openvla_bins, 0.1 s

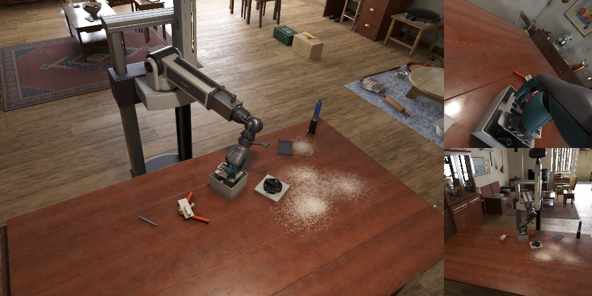R 63 109 1454, -9 72 68, -61 51 -61, 33, tips 15 25 122, 24 73 123, 7 73 123, -8 29 64, -17 31 57. Base. Camera 1919, 3 -75 -66

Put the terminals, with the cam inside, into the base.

129 133 131 129 129 130 49 128 128 128 128 128 128 128 128 128 128 128 128 128 128 128 128 128 128
